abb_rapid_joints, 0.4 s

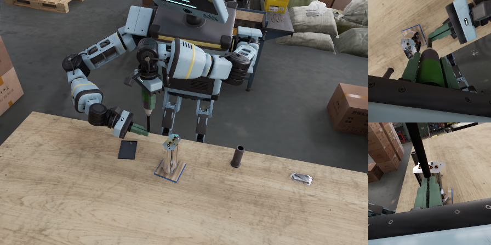R joints 75 53 -70 101 144 -45 95, 469 -104 205, 0 97 -24, 100 0 0, 2. L joints 125 -5 -81 69 100 -102 33, 469 -92 362, 0 0 -100, -69 -72 0, 36. Torso joints 448. Base. Camera 1244 134 1007, -73 -8 -67, -18 98 8
T_ROB_R: MoveAbsJ [75.0,53.1,-70.1,100.7,143.7,-45.0,95.4], vmax, fine, tool0;
T_ROB_R: g_MoveTo 2.3;
T_ROB_L: MoveAbsJ [124.8,-5.3,-81.1,69.0,99.8,-101.6,32.6], vmax, fine, tool0;
T_ROB_L: g_MoveTo 35.7;
Set_torso [447.8];
Set_base [0.0,0.0,0.0];

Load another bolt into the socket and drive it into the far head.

T_ROB_R: g_MoveTo 16.3;
T_ROB_L: MoveAbsJ [124.9,-5.3,-81.1,68.9,99.9,-101.7,32.6], vmax, fine, tool0;
T_ROB_L: g_MoveTo 26.7;
Set_base [0.2,-0.1,0.0];
